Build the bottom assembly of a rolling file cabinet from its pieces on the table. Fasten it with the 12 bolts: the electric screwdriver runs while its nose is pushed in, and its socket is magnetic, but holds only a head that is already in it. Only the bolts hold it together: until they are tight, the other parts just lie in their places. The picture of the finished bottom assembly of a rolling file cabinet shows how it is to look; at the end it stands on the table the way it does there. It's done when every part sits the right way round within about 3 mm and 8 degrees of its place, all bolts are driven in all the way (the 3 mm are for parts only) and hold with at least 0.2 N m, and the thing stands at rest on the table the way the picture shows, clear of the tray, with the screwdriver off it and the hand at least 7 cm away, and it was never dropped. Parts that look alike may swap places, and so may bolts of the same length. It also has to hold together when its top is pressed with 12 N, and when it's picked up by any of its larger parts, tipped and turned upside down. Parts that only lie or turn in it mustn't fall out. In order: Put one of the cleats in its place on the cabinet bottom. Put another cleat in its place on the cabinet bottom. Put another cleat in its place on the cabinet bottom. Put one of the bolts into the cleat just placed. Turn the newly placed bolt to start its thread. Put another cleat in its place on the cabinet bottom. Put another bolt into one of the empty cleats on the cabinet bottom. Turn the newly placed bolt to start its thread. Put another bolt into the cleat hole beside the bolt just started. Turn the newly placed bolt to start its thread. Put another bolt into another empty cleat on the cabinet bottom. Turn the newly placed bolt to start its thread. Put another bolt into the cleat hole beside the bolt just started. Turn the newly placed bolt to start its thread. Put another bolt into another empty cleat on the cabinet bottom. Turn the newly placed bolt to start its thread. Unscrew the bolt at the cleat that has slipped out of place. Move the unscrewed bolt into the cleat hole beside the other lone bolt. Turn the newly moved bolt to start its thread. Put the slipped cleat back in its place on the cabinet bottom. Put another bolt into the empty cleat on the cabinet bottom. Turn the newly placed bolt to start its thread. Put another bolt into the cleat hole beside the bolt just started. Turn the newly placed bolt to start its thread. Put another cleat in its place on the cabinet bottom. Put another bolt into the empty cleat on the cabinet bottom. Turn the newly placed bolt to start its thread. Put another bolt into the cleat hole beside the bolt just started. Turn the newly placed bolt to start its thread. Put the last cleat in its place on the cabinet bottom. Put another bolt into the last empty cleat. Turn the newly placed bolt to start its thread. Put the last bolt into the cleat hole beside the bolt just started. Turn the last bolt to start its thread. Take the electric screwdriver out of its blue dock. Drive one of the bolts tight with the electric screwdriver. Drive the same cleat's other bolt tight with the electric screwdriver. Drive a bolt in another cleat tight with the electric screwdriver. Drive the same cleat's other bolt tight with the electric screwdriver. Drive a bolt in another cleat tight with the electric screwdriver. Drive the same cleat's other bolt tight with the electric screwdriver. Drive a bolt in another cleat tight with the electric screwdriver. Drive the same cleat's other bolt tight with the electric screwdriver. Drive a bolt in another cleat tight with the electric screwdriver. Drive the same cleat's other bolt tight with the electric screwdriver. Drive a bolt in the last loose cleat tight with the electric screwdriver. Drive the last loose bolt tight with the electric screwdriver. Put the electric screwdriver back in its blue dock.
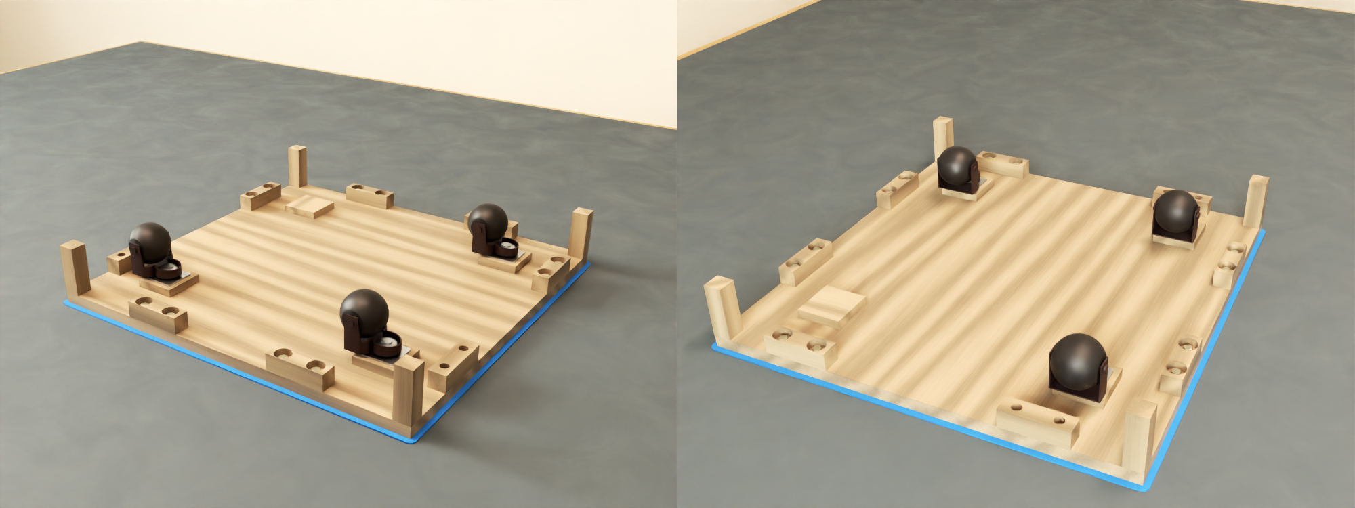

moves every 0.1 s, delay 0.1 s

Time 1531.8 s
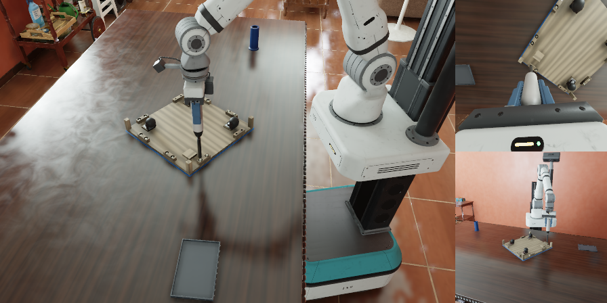C543 R482649442499600500502500600030e556539464

R501503499
R501503499
R501504500
R501505500
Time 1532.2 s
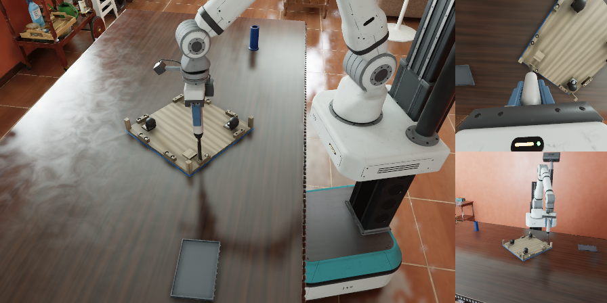C543 R482651442499600500502500600030e555539464

R500505500
R500505500
R500504500
hold
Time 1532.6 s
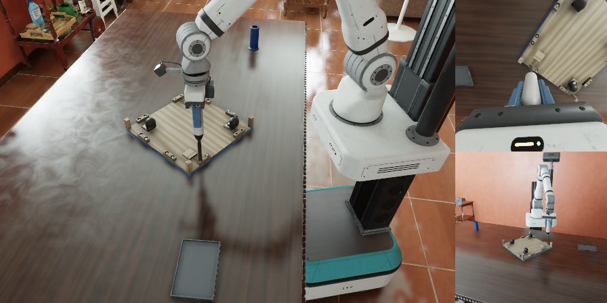C543 R482652442499600500502500600030e555540463

R500503500
R500504500
R500504500
R500504500
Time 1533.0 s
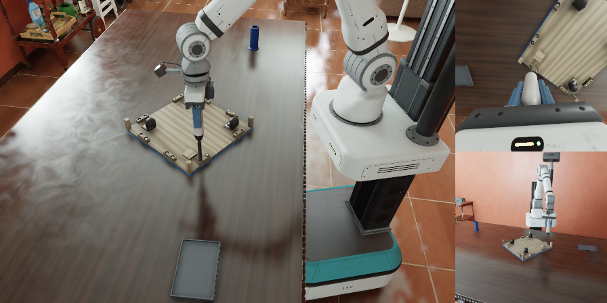C543 R482652442499600500502500600030e555540463

hold
hold
hold
hold
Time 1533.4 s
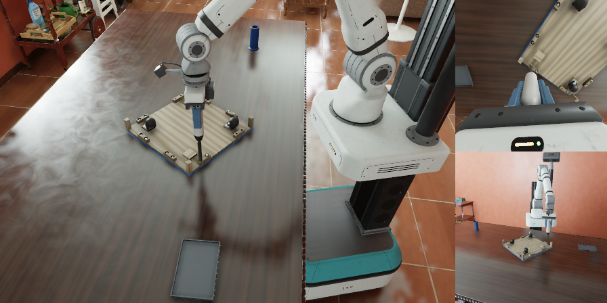C543 R482652442499600500502500600030e555540463

hold
hold
hold
R500504500
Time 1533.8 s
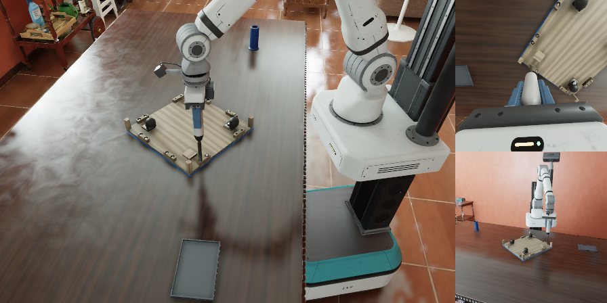C543 R482652442499600500502500600030e555540463

hold
R500504500
R500504500
R500505500
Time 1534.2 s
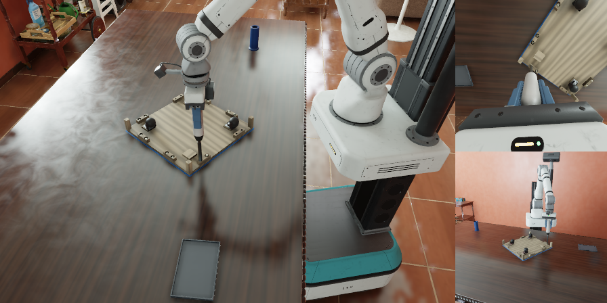C543 R482653442499600500502500600030e555540463

hold
hold
hold
R500505500
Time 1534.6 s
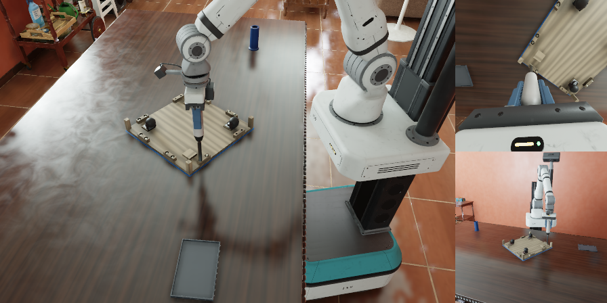C543 R482653442499600500502500600030e554540463

hold
hold
hold
hold
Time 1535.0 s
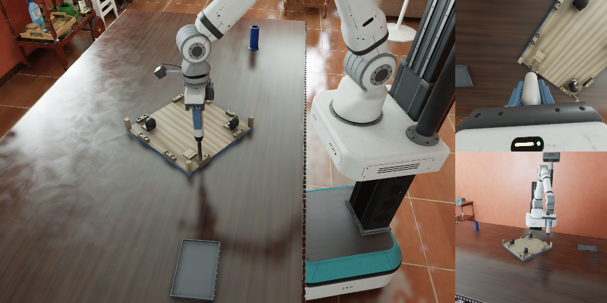C543 R482653442499600500502500600030e554540463

hold
R500505500
hold
hold
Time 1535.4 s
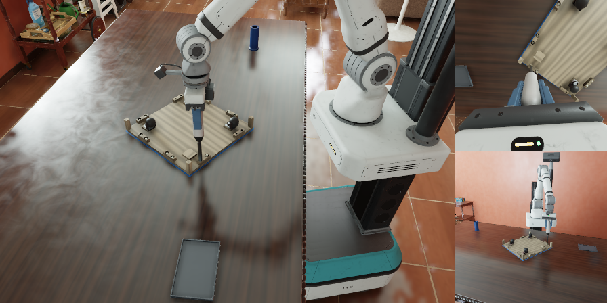C543 R482653442499600500502500600030e554540463

hold
hold
hold
R500505500
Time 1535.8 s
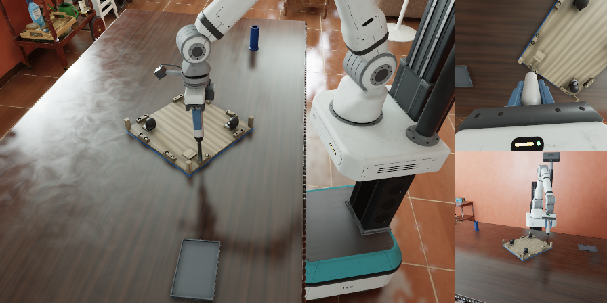C543 R482653442499600500502500600030e554540463

hold
hold
hold
hold
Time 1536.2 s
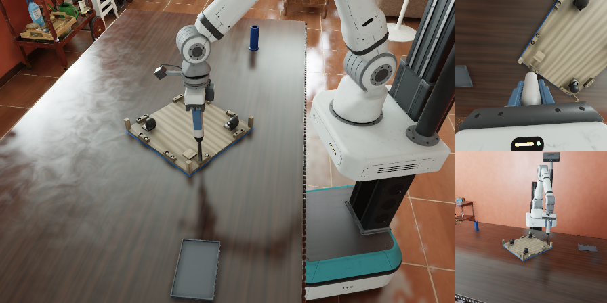C543 R482654442500600500502500600030e554540463

hold
hold
R500505500
hold
